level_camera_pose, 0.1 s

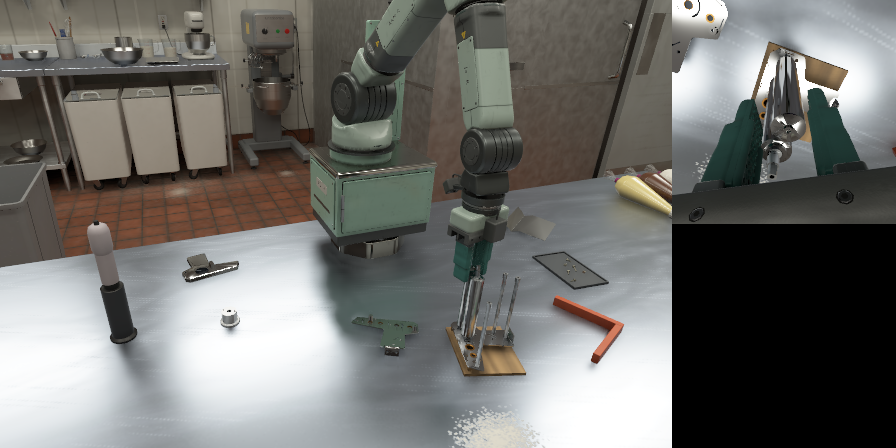R 249 433 698, 0 100 0, 84 0 54, 36. Camera 579, 1 44 90, 100 -1 0
R562608425500600500584500554036

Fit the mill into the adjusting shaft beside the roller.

R563608424500600500591500541036
